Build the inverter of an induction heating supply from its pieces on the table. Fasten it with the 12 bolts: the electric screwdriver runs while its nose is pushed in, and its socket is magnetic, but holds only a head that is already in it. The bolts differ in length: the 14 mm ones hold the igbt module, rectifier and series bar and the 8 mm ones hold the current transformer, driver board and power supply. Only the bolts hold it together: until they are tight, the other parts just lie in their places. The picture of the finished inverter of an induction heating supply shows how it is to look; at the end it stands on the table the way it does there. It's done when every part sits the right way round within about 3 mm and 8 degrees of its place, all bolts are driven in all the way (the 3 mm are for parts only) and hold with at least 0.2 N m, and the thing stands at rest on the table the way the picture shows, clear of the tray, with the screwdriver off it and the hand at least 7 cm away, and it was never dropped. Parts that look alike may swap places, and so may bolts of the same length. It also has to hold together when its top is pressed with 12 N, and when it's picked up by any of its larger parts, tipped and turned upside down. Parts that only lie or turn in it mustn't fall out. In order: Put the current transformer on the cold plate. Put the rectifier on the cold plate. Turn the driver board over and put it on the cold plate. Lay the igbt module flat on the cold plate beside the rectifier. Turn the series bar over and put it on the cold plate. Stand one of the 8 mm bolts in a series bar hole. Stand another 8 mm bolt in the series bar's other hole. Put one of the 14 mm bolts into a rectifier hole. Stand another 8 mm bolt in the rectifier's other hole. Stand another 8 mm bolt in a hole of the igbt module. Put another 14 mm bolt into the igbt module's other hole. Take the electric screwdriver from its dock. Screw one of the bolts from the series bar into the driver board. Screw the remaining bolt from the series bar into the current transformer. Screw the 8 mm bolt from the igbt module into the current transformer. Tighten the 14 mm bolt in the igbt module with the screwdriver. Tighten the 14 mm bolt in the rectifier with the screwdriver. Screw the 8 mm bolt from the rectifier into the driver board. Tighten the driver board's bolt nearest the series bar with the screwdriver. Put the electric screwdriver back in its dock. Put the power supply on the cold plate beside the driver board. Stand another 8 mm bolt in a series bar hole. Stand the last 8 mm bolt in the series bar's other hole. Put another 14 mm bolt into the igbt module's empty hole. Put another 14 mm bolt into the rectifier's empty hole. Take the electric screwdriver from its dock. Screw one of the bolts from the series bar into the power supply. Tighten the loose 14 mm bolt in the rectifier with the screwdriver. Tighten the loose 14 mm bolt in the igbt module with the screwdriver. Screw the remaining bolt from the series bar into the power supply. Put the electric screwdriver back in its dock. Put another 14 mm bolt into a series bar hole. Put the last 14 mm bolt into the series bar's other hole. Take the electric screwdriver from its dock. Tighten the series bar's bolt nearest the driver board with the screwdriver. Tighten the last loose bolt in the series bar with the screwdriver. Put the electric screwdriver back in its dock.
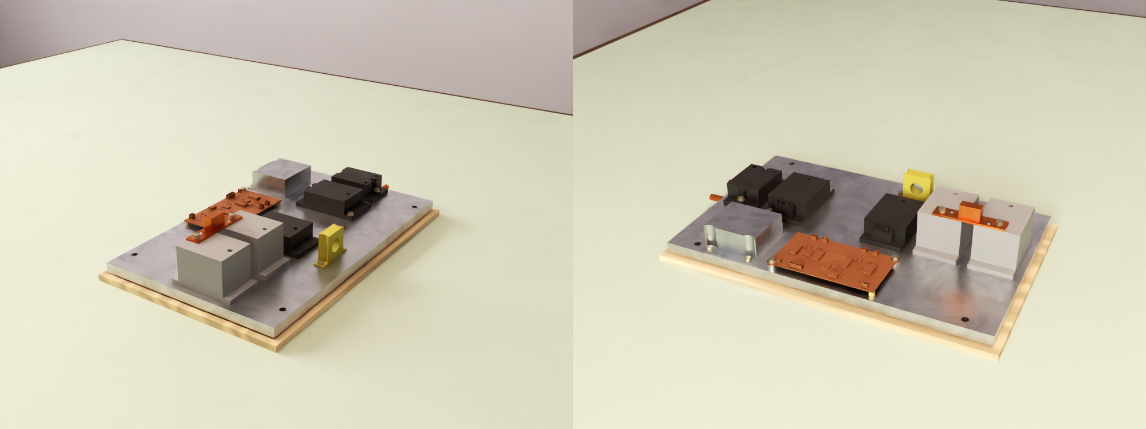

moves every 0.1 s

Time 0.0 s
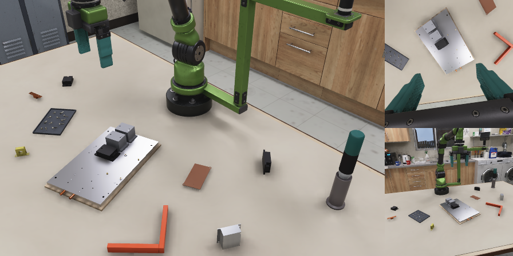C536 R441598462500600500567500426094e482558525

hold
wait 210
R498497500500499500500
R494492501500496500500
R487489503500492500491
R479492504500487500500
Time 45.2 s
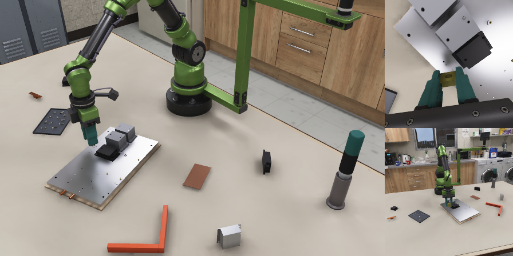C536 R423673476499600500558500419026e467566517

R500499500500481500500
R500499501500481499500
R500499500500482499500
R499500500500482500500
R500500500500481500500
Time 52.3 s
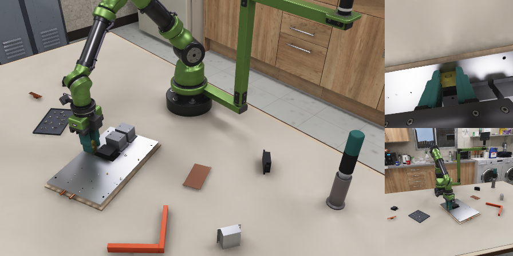C536 R423680476500600501544499590026e454571524

hold
hold
hold
R499500500
hold
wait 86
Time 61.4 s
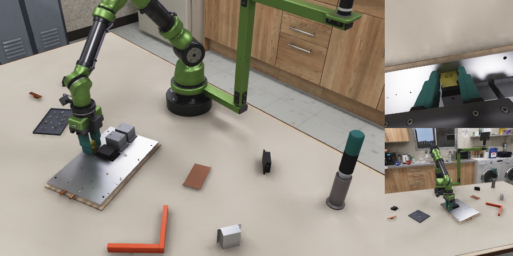C536 R423680476500600501544499590034e454571524

R500497500
R500488500
R500479501
R499470505500502501500
R496466512501505501505
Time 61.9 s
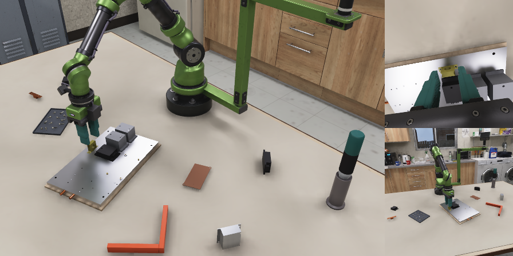C536 R422670477499600501546500589034e458567527

R490468525501509500500
R483474537501512500504
R480481545502514501500
R479486548502514501500
R478491549502513501500
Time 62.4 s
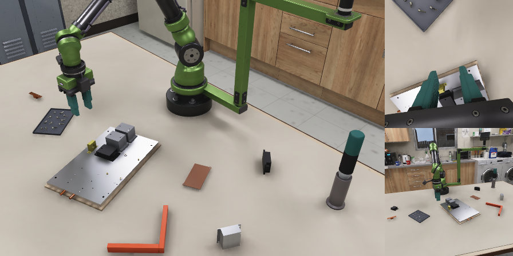C536 R413658499498600503565499576038e466561537

R478494549502512501504
R478496549502511501500
R478496549501511501505
R478497550501510501500
R478498550502510501500
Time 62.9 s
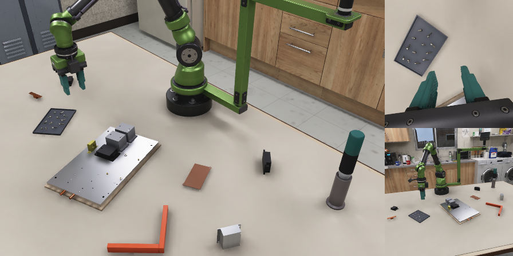C536 R401656526498600506579498561043e466560544

R478499549502510501500
R478499549501510501504
R477500550501510501500
R477501550501511501500
R478502549502511501500
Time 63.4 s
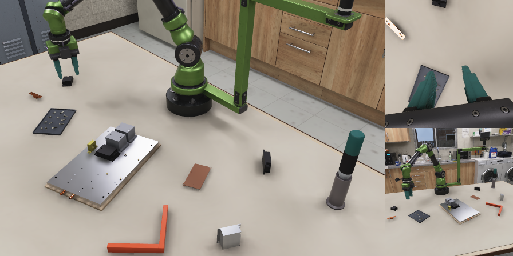C536 R389656552498600508590498544047e460563550

R478502549502511502500
R478504549502512502500
R478507548501513501504
R479510548501514501500e477518511
R481514547502514502500e477519506
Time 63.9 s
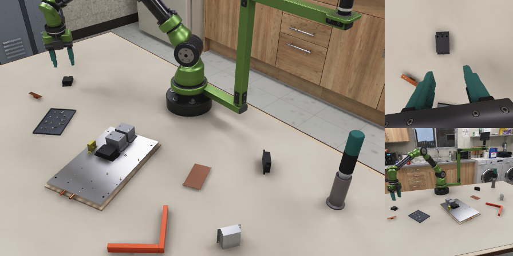C536 R377660579498599511598499521051e449571557

R484521538502512502497
R488525528501510501500
R493524515501506501500
R497518505
R500510501
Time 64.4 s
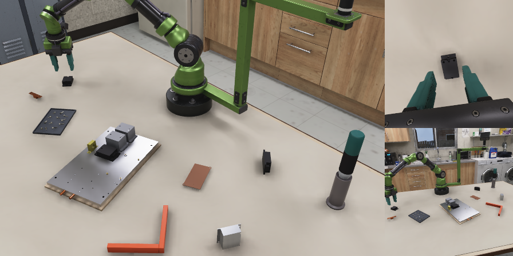C536 R373671589498599513600500509048e440579560

hold
hold
hold
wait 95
R500498500499500500500
R500494499495500499500e500500501
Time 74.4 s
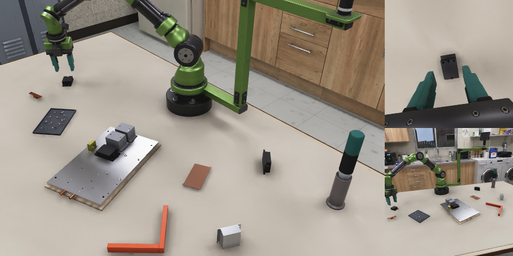C536 R373670589498599512600501510048e440579561

R500496498492500499500
R501512498491500499500e493508502
R501525499493500500500
R501527498496500500500e490512501
R501521500
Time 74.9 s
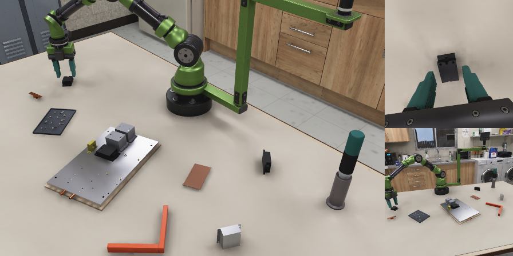C536 R373679588499600500600501509048e437584562

R500516500
R500514500
R500511500
R499508500
hold
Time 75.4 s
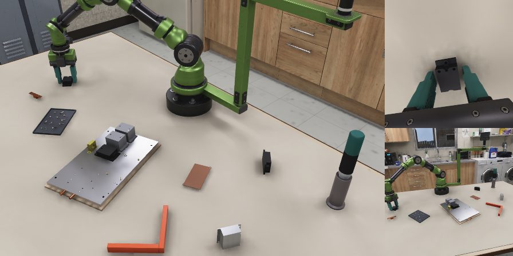C536 R373685588499600500600501509048e435587563

R500501500
R500500500500500500460
R500500500500500500460
R500500500500500500460
R500500500500500500461
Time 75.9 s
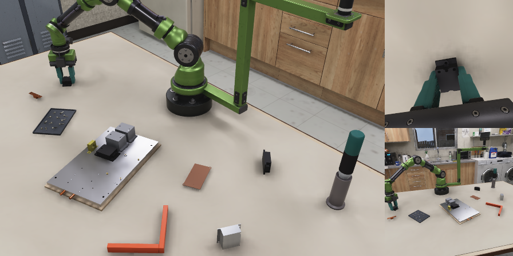C536 R373685588499600500600501509034e435587563

hold
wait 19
R500492499
R501481496500499500500
R504473486500496500500
R509471473500493500500
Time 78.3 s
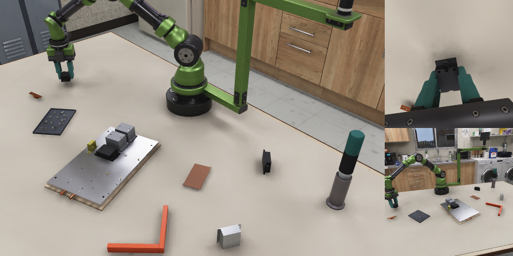C536 R374676584499600500599501513034e438583561

R512475461500490499500
R514480455500488499500
R515486451500488500500
R515489449500490500500
R515491449500490499500
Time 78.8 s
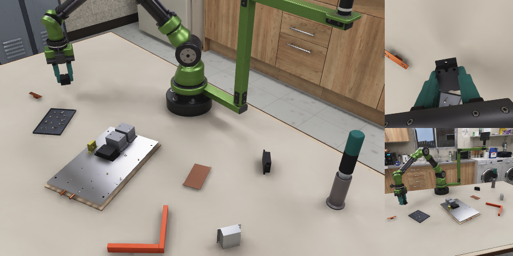C536 R382668559499600500595501533034e448571550

R515492449500490499500
R515494448500491500500
R515495449499492500500
R515496449499492500500
R515497449500492500500
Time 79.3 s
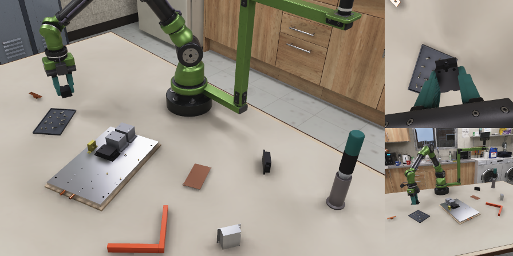C536 R390665531499600500588501548034e455566541

R516498448500492499500
R516498449500492499500
R517499449500492500500
R516499450500492500500
R516499449499492500500
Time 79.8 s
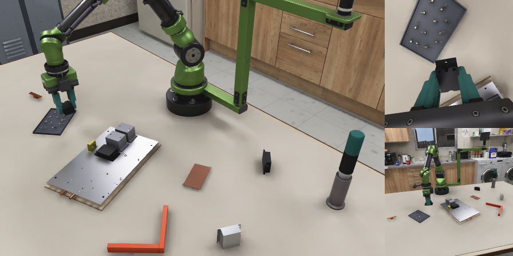C536 R399664504500600500580500560034e459565533

R516500448499492500500
R516500448500492500500
R515500449500492500500
R515501449500491500500
R515502449499491500500e500510475
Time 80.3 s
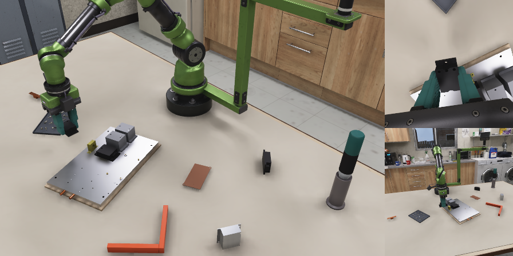C536 R408664476500600500569500572034e458568522

R516503449499491500500
R516504449500490500500
R515507449500489500500
R514509450499489500500
R514513453499489500500
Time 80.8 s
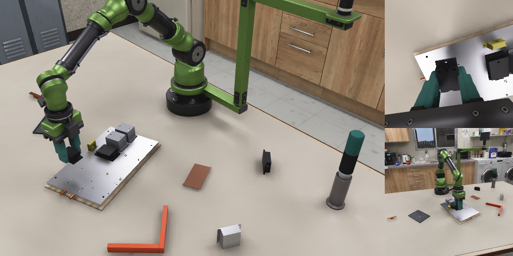C536 R416668448500600500554500584034e457577508

R513518457500489500500
R509522469500492500500
R505523483499495501500
R501519493
R501513498
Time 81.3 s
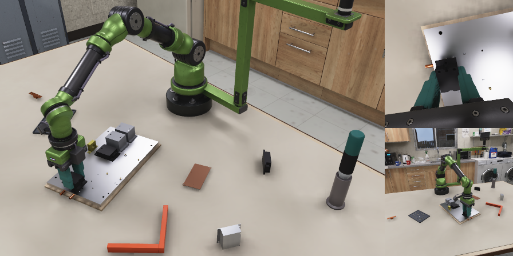C536 R419678437499600500545501589034e456587498

R500506500
hold
hold
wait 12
R500502500
R500504500
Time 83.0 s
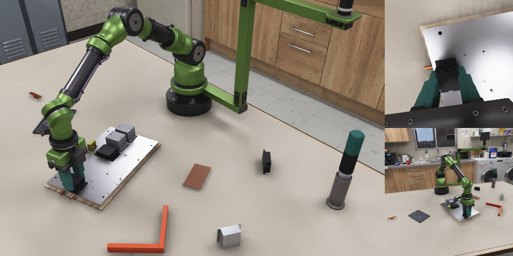C536 R419680437499600499545501589034e455588497

R500505500
hold
R500501500
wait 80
R500501500500500500514
R500501500500500500507
hold
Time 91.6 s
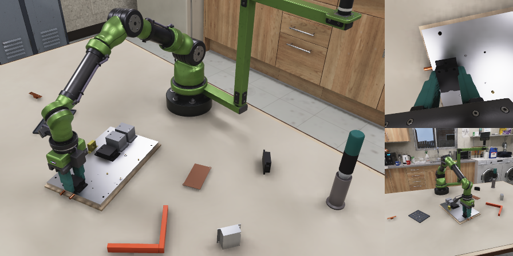C536 R419681437500600499545501589036e455589497

hold
hold
R500493500
R500483500
R504477500500503500500
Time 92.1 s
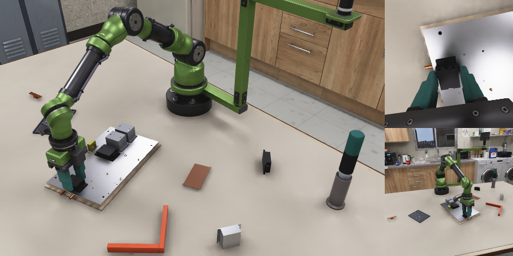C536 R419678437499600499545501589041e455587498

R512475502500508500504
R520479503500513500500
R525485504500517500508
R530491504500519500500
R532493504501519500503
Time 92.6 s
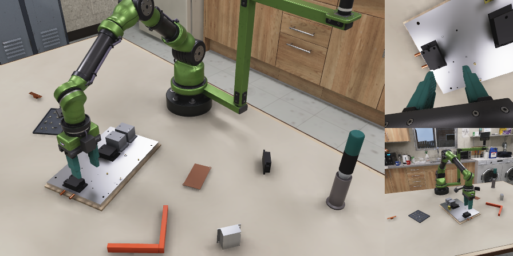C536 R430668439499600499566501576049e464578501

R535494505501518499500
R539496505500518499504
R542497506500518500500
R543497507500518500503
R545498507500519499500
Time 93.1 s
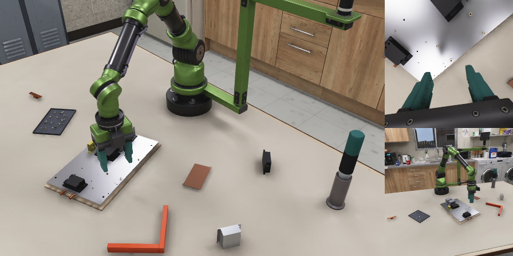C536 R451666442499600499587501549059e476569505

R546499506500519499504
R546500506501518500500
R545500507501518500500
R544501507500519499500
R542501506500519499500
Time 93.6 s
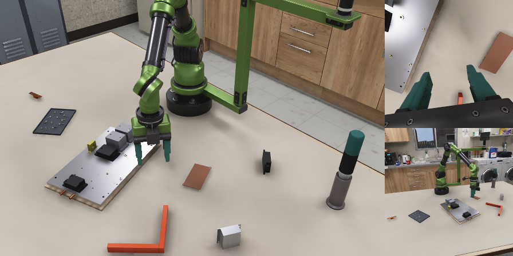C536 R475666445499600500599501517063e487564509

R541502506500518499500
R538503505500518500505
R535504505500519500500
R531505504500519500500
R528508504500518499500
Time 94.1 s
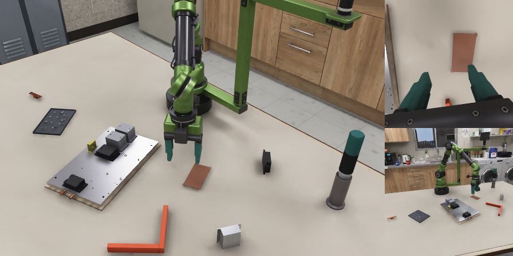C536 R495668448499600499598501482068e496563510

R525511504500516499497
R517514503500512500500
R508517502500506500500
R503514500
R501506500
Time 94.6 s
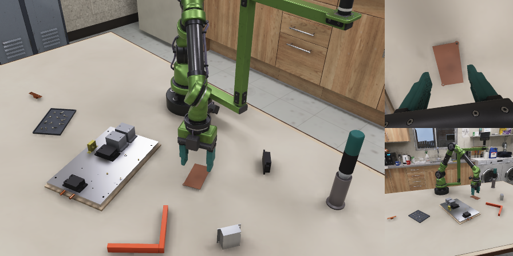C536 R503675449500600500594500465065e499565507

R500501500
hold
hold
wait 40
R500504500
R500512500500501500500
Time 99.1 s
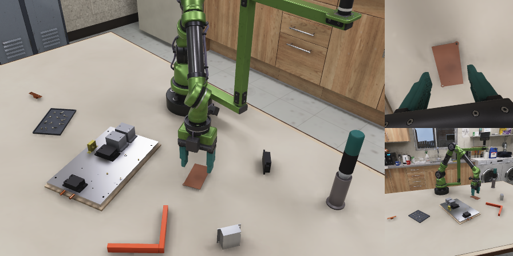C536 R503676449500600499594500465065e499565506

R500519501
R501520501
R501518500
R500513500
R500508500
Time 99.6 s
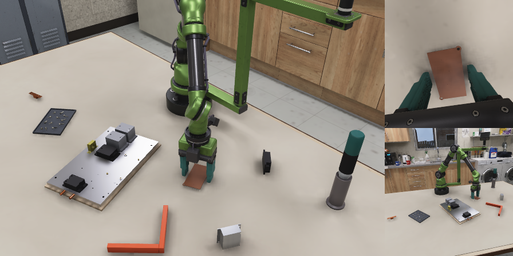C536 R503685449500600500593500464065e499569501

R500504500
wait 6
R500502500500500500495
hold
hold
hold
hold
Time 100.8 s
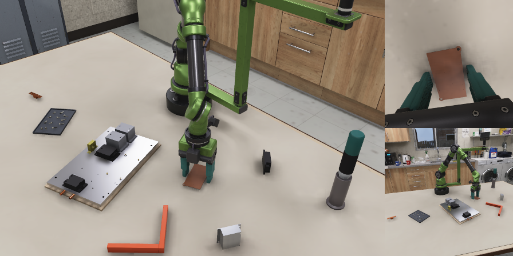C536 R503685449500600500593500464061e499569500

R500502500500500500495
hold
R499502500500500500495
hold
R499502500500500500495
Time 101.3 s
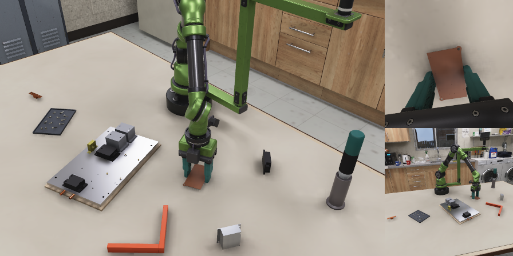C536 R503685449500600500593500464052e499569500

hold
R500502500500500500495
hold
R500502500500500500504
hold
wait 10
